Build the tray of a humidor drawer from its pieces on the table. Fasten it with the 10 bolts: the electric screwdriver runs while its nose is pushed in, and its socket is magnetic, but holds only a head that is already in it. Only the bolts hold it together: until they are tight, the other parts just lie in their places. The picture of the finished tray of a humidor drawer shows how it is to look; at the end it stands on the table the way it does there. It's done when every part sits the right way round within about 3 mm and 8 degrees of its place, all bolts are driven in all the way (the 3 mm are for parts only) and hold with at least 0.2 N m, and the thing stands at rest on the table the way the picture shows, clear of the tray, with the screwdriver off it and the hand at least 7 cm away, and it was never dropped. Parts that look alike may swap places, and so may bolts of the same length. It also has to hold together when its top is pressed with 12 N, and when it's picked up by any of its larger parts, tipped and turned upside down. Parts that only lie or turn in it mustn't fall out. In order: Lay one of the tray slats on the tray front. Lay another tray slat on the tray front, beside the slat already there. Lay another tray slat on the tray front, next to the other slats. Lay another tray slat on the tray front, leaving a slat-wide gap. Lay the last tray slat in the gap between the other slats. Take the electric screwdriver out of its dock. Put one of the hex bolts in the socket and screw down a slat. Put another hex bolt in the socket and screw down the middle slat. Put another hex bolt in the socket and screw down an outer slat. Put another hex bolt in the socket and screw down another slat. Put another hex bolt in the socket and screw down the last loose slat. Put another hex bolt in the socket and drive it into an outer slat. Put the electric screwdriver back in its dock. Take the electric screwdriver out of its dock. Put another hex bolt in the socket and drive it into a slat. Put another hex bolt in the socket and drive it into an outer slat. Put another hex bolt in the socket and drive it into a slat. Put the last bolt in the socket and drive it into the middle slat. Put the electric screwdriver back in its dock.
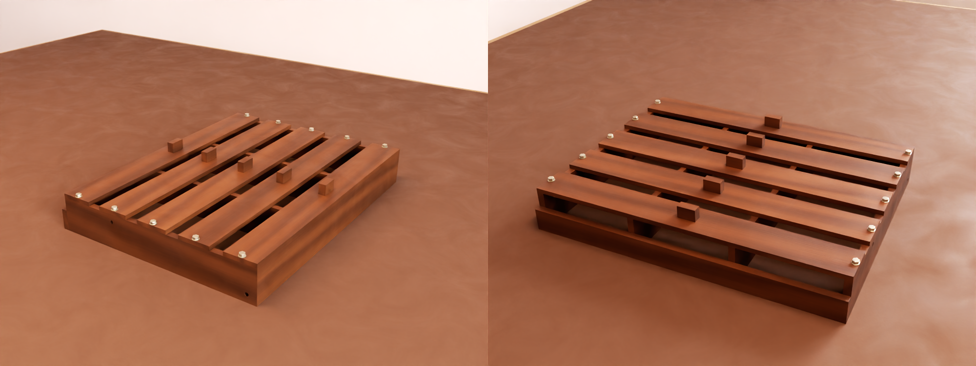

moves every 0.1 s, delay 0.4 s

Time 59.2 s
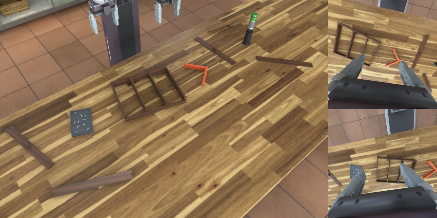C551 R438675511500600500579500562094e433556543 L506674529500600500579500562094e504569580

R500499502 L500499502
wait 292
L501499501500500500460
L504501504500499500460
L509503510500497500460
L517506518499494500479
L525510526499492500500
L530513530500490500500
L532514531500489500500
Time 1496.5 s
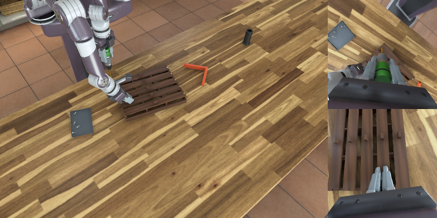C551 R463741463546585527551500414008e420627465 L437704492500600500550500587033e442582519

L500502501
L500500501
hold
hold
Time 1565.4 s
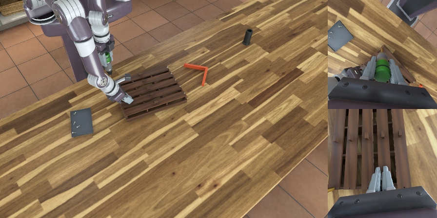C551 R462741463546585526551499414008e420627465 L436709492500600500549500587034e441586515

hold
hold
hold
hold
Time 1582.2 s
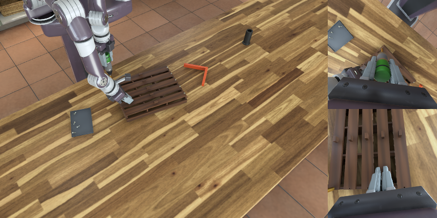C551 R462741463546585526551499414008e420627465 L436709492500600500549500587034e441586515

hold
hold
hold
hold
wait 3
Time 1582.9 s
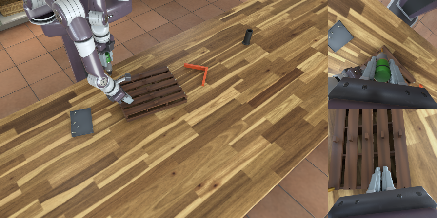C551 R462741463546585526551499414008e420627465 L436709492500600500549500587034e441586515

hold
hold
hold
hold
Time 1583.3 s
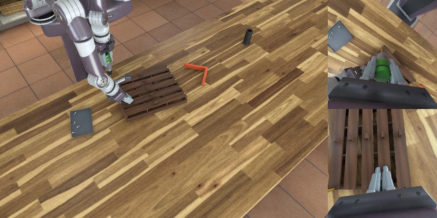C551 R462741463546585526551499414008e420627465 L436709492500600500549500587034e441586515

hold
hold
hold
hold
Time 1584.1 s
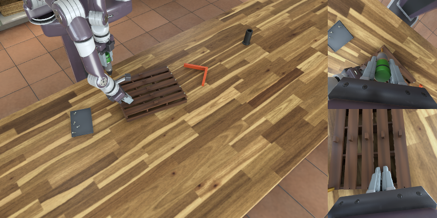C551 R462741463546585526551499414008e420627465 L436709492500600500549500587033e441586515

hold
hold
hold
hold
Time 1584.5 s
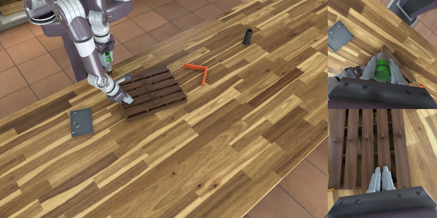C551 R462741463546585526551499414008e420627465 L436709492500600500549500587033e441586515

hold
hold
hold
hold
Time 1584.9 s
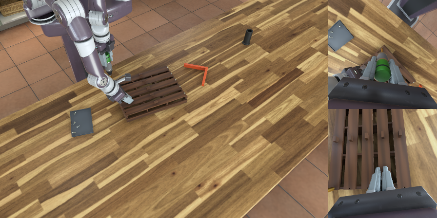C551 R462741463546585526551499414008e420627465 L436709492500600500548500588033e441586515

hold
hold
hold
hold
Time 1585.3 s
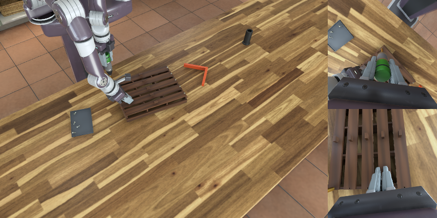C551 R462741463546585526551499414008e420627465 L436709492500600500548500587034e441586515

hold
hold
hold
hold
hold
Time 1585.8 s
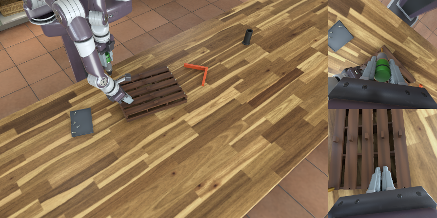C551 R462741463546585526551499414008e420627465 L436709492500600500549500587034e441586515

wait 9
R500503502 L500501501
L500499501
L500497502
L500495502
L500491502
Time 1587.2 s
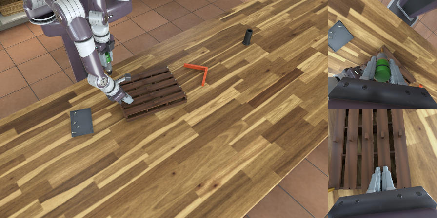C551 R462741463546585526551499414008e420627465 L436709492500600500549500587034e441586516

L500483502
L502478502
R500500502 L507477506500501500500
R500495502 L515479511500502500500
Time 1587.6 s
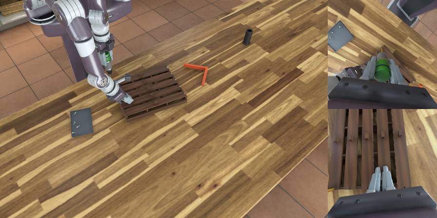C551 R462741463546585526551499414008e420627465 L436708493500600500549500587034e441585516

R498488502 L525484518500503500500
R494482500498499501500 L533491525500503499500
R483481497496497502500 L537494528500504499500
R473482493495495504500 L537494528501504499500
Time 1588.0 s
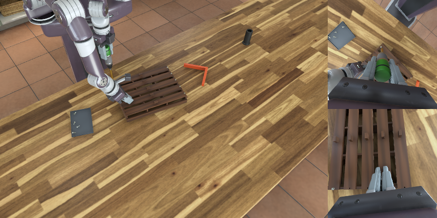C551 R462741463546585527551499414008e420627465 L438699494500600499550501586034e443579522

R463483492493493506500 L537495527501504499500
R456484491491491507500 L538497527501505499500
R452485489491490508500 L538497527500505499500
R452486488492491508500 L538497526500504499500
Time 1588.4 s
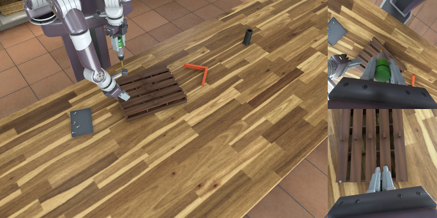C551 R457734461544587524553497415008e417620465 L452695505499600499555501584034e451574530

R453486488492491508500 L538498527501504499500
R454485488492490509500 L537499529501504499500e519501517
R454486489493490510500 L537499530501505498500
R454488490493490510500 L538498531501505498500
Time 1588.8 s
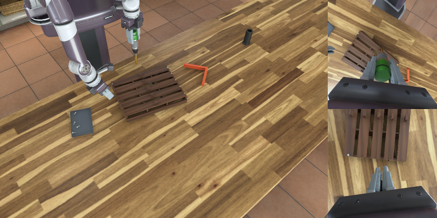C551 R439727456533593518564492423008e409609464 L469694516499600499560501580034e460571537

R454487490493490509500 L539497529501504499500
R454485489493490509500 L540497528501504499500
R455486489494490510500 L539496528501504499500
R457489490495491509500 L538495528501505499500
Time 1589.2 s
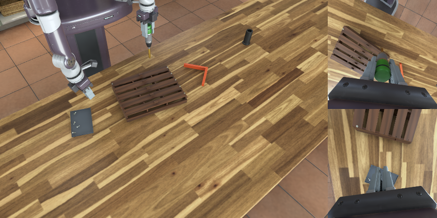C551 R419721451519598510575492434008e399599464 L485694528500600499566501575034e469571545

R467492492496494507500 L538496528501505499500
R478494496498496505500 L538496529501504499500
R489497499499498503500 L539496529500504499500
L539497529501505499500
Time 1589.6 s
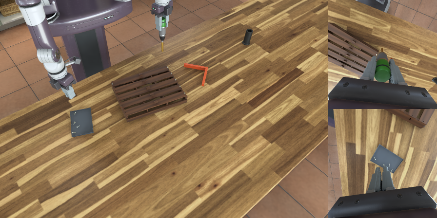C551 R400715445506600503584496446008e391592463 L501693540499600499570501571034e478571552

R499499501 L539497528501505499500
L540497528501504499500
L538496528501504499500
L538495528500505498500
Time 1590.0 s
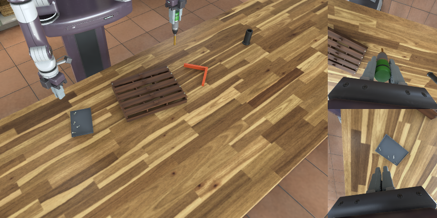C551 R393713443501600500587499451008e386589463 L517692552499600499575501566034e485572559

L539496528500504499500
L540497529501504499500
L540498530501505499500
L539497530501505499500
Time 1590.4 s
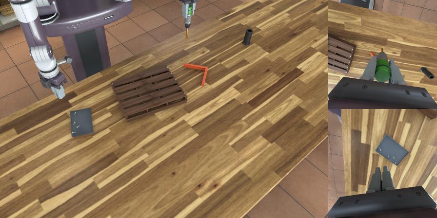C551 R393713443501600500587499451008e387589463 L532691563499600500579501562034e494576565

L536497528500504499500
L533497524500503499500
R498500500 L525497518501503499500
R498500500 L516497511
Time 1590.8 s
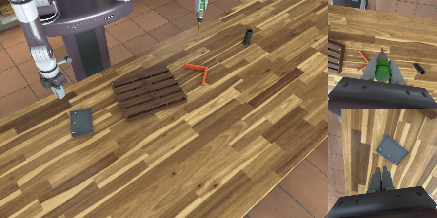C551 R393713443501600500587499451008e387589463 L551690576499600500583501555034e503581572

L506497505
L501498502
L499498501500500499500
hold
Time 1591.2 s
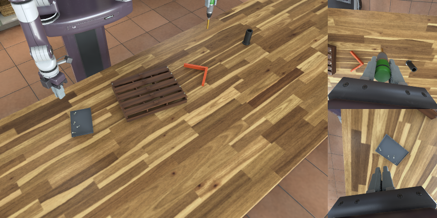C551 R393713443501600500587499451008e387589463 L564689586499600500586501551034e510588577

hold
hold
hold
hold
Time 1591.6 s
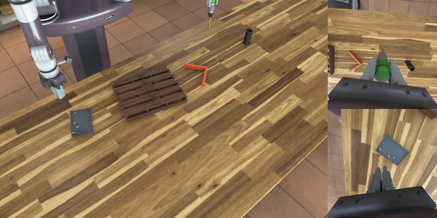C551 R393713443501600500587499451008e387589463 L565689586500600501586499551034e511589577

B501503500
B505511500
B511522500
B517533501
B522543501
B526551501
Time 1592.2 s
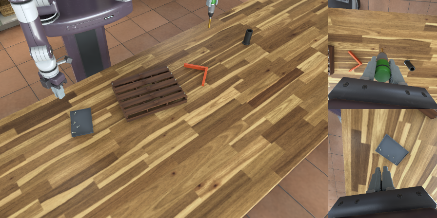C551 R393713443501600500587499451008e387589463 L565689586500600501586499551034e511589577

B527554500
B528555500
B528555501
B526551501
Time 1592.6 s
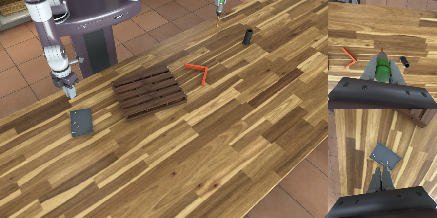C551 R408713444501600500587499451008e402589464 L579689588501600501586499551034e526589579

B522545501
B518536501
B513526500
B507514500
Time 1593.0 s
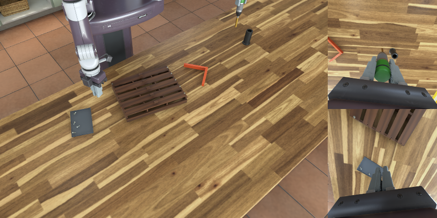C551 R435713446501600500587499451008e429589465 L607689590500600501586500552034e552589580

hold
hold
hold
hold
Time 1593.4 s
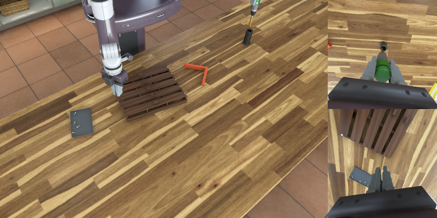C551 R454713448500600500587499451008e446589467 L625690591500600500586500552034e570589582

hold
hold
hold
hold
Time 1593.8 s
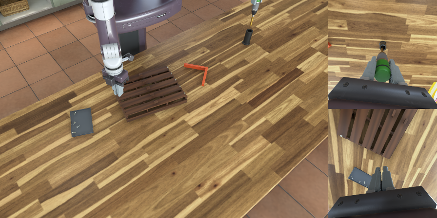C551 R454713447501600500587499451008e448589467 L625689591501600501586499552034e571589582

hold
hold
hold
hold
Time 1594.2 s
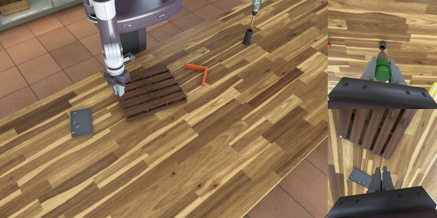C551 R455713448501600500587499451008e448589467 L626690591500600501586500552034e572589582

hold
hold
hold
hold
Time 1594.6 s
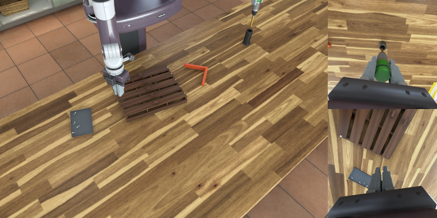C551 R454713448501600500587499451008e448589467 L626689591500600501586500552034e572589582

hold
hold
hold
hold
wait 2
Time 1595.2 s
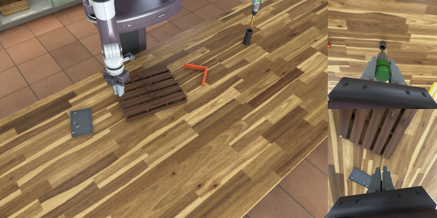C551 R454713448501600500587499451008e448589467 L626689591500600501586500552034e572589582

hold
hold
hold
hold
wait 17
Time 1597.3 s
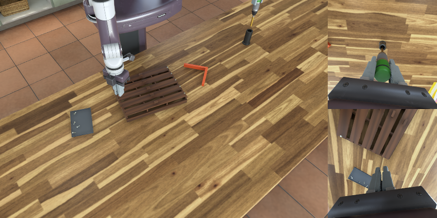C551 R454713448501600500587499451008e448589467 L626689591500600501586500552034e571589582

hold
hold
hold
hold
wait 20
